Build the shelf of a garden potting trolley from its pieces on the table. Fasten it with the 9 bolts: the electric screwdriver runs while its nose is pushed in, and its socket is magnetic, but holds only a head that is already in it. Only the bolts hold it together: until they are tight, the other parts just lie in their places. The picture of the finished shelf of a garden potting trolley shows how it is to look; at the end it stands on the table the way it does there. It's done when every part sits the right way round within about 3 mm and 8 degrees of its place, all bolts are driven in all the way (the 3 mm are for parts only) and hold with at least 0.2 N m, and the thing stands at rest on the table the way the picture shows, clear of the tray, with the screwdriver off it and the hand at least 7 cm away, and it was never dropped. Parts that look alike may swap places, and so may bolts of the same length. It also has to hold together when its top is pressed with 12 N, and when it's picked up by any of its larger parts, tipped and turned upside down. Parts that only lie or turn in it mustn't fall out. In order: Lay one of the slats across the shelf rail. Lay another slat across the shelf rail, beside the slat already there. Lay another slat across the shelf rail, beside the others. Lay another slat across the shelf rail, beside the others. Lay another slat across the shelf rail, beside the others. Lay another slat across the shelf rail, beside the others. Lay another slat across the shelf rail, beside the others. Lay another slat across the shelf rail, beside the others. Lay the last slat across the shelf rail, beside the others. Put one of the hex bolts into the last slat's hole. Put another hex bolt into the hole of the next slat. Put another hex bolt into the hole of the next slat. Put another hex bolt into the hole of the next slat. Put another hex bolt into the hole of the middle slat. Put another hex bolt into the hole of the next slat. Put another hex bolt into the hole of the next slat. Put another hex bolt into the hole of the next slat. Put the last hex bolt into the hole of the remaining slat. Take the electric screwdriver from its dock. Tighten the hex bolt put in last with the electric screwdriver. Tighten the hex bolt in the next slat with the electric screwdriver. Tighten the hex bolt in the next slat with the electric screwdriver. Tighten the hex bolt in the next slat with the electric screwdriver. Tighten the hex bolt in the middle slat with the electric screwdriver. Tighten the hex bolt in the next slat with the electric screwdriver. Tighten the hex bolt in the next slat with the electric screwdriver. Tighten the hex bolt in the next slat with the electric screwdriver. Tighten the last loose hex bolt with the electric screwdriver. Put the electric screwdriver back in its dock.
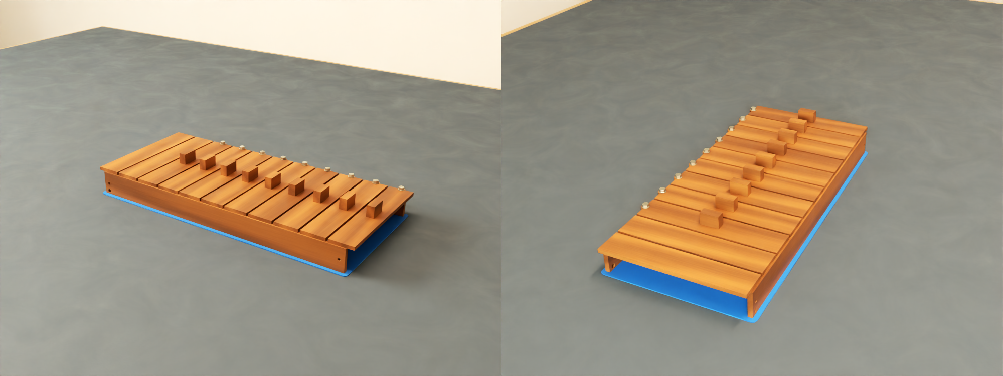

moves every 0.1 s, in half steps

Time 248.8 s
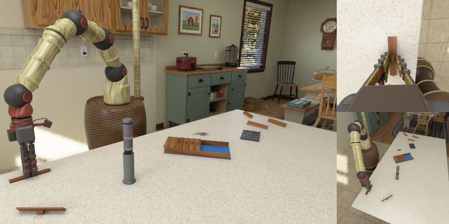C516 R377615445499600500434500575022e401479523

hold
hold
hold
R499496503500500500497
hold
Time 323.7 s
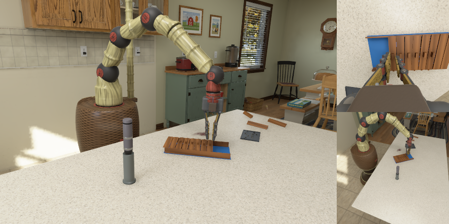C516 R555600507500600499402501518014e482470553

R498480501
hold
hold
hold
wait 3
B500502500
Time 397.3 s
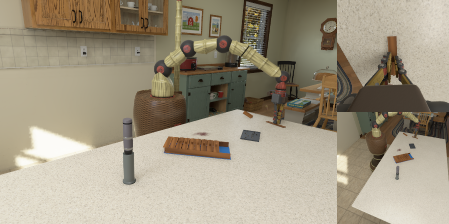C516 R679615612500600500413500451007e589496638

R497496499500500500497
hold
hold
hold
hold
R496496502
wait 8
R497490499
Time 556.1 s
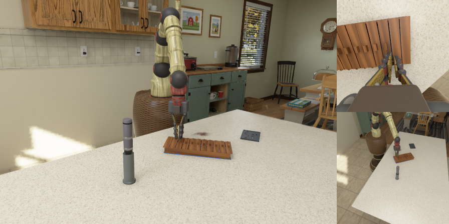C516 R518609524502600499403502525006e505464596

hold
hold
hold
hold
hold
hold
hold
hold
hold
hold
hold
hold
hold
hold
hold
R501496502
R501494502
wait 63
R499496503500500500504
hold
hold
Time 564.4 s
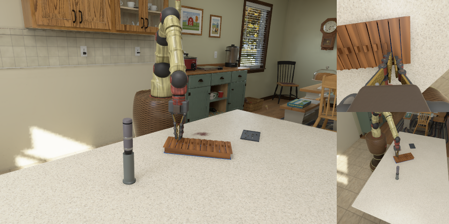C516 R518609524502600499403502525006e505464596

hold
hold
hold
hold
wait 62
R501496502498502501500
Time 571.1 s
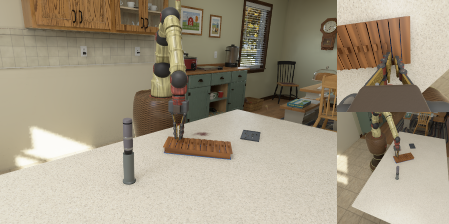C516 R518609524502600499403502526010e505464596

R501496502498510501500
R498494501500520500500
R497494499500526500500
R496494497500528500500
R497496499500528500500
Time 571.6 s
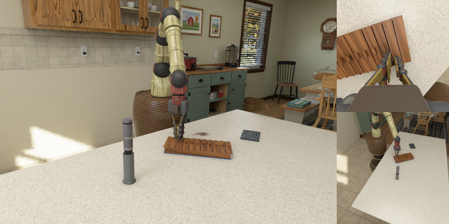C516 R518609524502600499410502543010e505464596

R496498500500528500500
R498498501500518500500
R499498503
R501498502
R499500503500500500500
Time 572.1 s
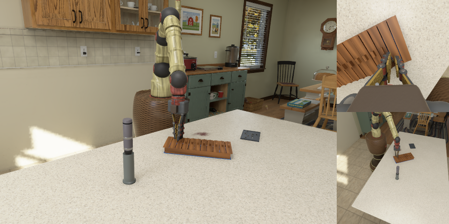C516 R517609523502600499415502553010e504464596

R499500503
R499500503
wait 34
R500498504500500500497
hold
hold
hold
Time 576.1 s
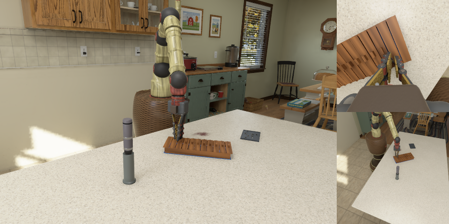C516 R517609523501600499415502553006e505464596

hold
R499498503500500500497
hold
hold
hold
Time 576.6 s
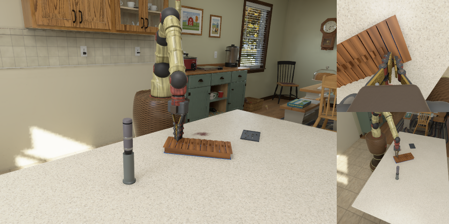C516 R517609524502600499415502553005e504464595

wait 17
R499496503
R499492503
R501484502
R501478502
R501476502
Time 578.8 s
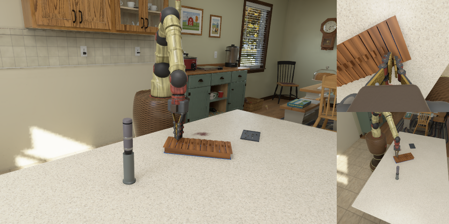C516 R517608524502600499415502553004e504463596

R501478502
R504480500
R520484498500496500500
R539486497500492500500
R565488494499486503500
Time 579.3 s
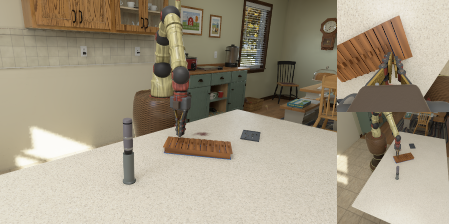C516 R520604523502600499414502551004e506462598

R582490492498484501500
R595494492500482500500
R602494490500482500500
R604496491500480500500
R603496490500480500500
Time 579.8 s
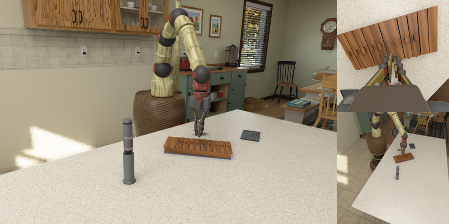C516 R545603520500600499407500536004e518465596

R603498492499482498500
R600498491499484498500
R594496493499486498500
R582498492500486500500
R567502493500488500500
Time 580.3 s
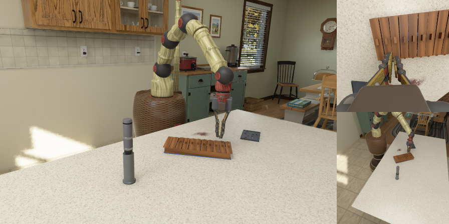C516 R567603518500600500403500524004e531472593

R550502496499492498500
R530502500499494498500
R516500500
R507500501
R504500500
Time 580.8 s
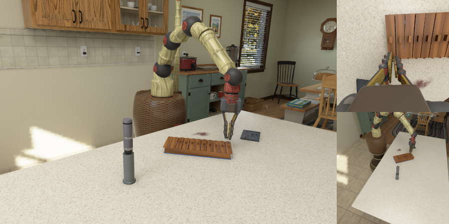C516 R578604517500600499402500518004e535475592

R504500500
hold
hold
R500496500
hold
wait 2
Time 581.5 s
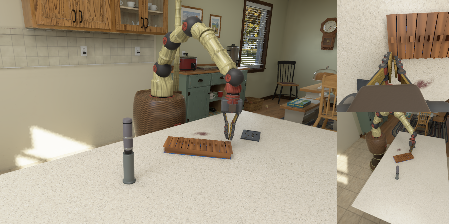C516 R578605517500600499402500518004e535475592

R499496503
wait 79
R499498503
R498500505
R498502505
R497502504
R498502501
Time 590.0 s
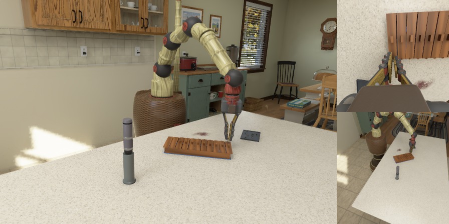C516 R578606517500600499402500518004e535476592

R498502501
R499502503
R499500503
R499500503
R498500501
